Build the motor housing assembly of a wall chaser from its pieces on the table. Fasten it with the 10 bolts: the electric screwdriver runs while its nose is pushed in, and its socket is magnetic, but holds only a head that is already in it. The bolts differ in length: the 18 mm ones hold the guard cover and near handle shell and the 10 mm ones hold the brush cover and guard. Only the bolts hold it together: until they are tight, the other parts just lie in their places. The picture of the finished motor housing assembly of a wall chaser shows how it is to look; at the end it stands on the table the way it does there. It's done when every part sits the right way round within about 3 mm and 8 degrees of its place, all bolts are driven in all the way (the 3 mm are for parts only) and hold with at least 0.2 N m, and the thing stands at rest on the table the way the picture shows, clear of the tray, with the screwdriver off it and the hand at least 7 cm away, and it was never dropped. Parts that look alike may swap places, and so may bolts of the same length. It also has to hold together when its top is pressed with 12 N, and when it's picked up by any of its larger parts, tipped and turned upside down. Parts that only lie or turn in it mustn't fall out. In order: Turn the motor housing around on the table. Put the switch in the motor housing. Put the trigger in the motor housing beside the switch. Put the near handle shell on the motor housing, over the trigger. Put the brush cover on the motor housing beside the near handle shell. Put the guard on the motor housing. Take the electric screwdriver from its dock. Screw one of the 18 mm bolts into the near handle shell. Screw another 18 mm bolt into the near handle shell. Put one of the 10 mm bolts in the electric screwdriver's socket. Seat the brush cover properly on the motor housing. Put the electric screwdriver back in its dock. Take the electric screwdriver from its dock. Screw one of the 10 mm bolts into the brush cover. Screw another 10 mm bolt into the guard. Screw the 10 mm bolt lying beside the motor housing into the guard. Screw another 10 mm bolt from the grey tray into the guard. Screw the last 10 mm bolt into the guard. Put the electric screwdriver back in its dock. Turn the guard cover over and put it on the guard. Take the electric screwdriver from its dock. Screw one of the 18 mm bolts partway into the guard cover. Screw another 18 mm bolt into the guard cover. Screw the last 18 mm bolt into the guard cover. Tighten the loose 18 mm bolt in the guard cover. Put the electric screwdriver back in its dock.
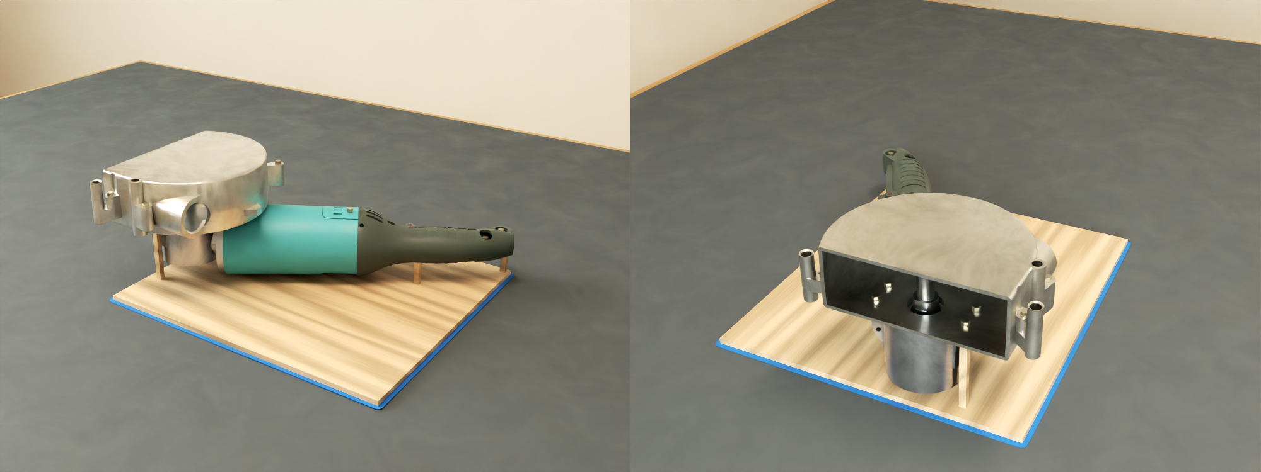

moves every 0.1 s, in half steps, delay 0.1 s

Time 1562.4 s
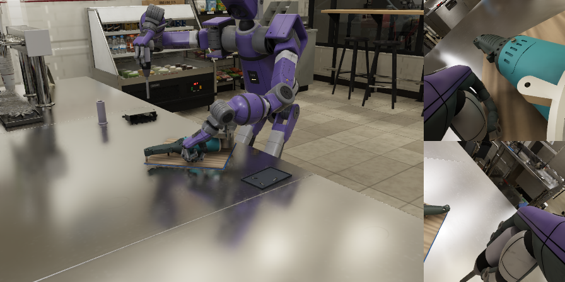C520 R429564666499600499452499412029t515523624i524567625m506567625r490543555e427550754 L481644581500600501600500508000t517460606i519447608m507455563r490457556e563595624

hold
Rt502529491
hold
hold
Ri498485495
hold
Rt502530490
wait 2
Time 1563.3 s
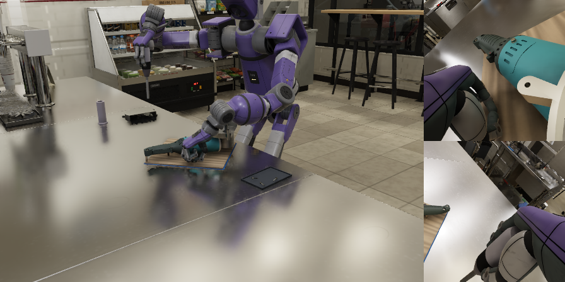C520 R429564666499600499452499412029t515523624i524566625m506567625r490543555e427550754 L481644581500600501600500508000t517460606i519447608m507455563r490457556e563595624

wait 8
Rt503530490
Lt503491495
hold
hold
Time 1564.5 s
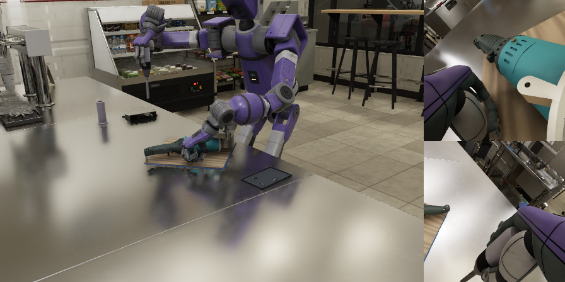C520 R429564666499600499452499412029t515523624i524566625m506567625r490543555e427550754 L481644581500600501600500508000t518460606i519448608m507455563r490457556e563595624

Lt502491495
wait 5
Lt501491495
hold
L500498500
Rt504530490 L500496500
L500492500
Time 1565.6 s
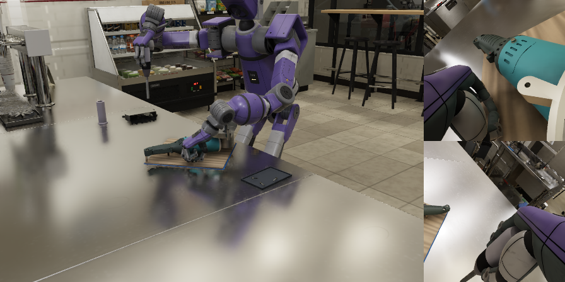C520 R429564666499600499452499412029t515523624i524566625m506567625r490543555e427550754 L481643581500600501600500508000t518460606i519448608m507455563r490457556e563595624

L500488500
Rt503530490 L500484500
L500482500
L500482500i502510494
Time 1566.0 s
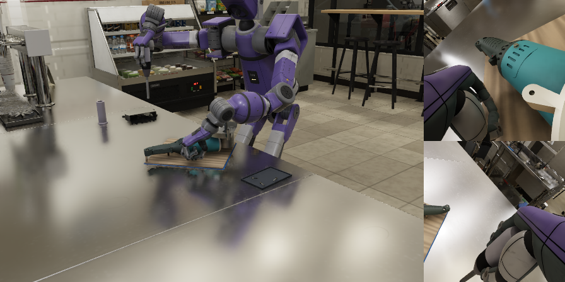C520 R429564666499600499452499412029t515523624i524566625m506567625r490543555e427550754 L480641581500600500600500508000t518460606i519448608m507455563r490457556e564594624

L500478500
L500476500
L500474500
Rt502530490 L500478500
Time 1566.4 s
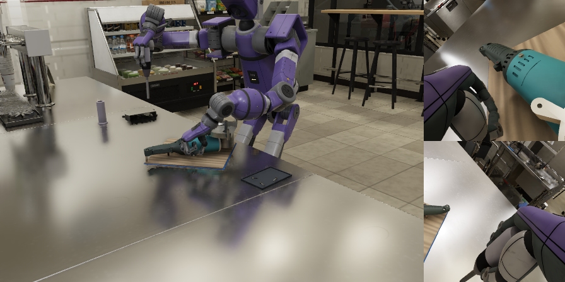C520 R429564666499600499452499412029t515523624i524566625m506567625r490543555e427550754 L480637581500600500600500508000t518460606i519448608m507455563r490457556e564593623

L500486500
hold
hold
hold
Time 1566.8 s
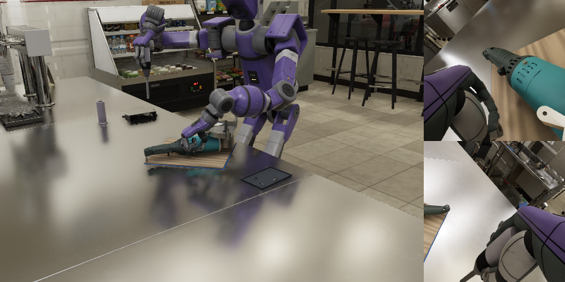C520 R429564666499600499452499412029t515523624i524566625m506567625r490543555e427550754 L480634581500600501600500508000t518460606i519448608m507455563r490457556e565592622

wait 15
Li502510493
hold
hold
hold
hold
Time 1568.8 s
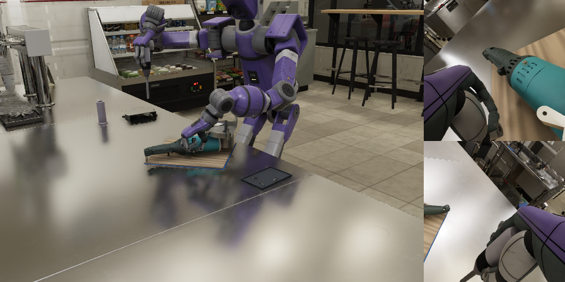C520 R429564666499600499452499412029t515523624i524566625m506567625r490543555e427550754 L480634581500600501600500508000t518460606i519448608m507455563r490457556e564592622

hold
hold
hold
Lt500491495
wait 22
L500484500
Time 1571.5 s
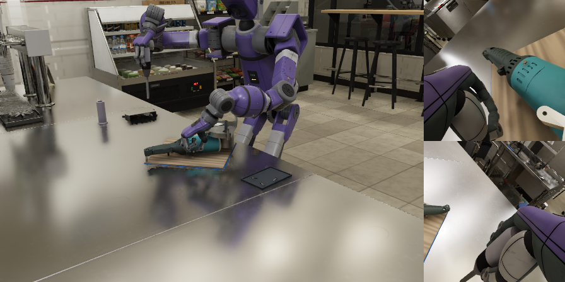C520 R429564666499600499452499412029t515523624i524566625m506567625r490543555e427550754 L480634581500600501600500508000t518460606i519448608m507455563r490457556e564592622

L500462500
L501434497
L508412497
L531414486500498500500
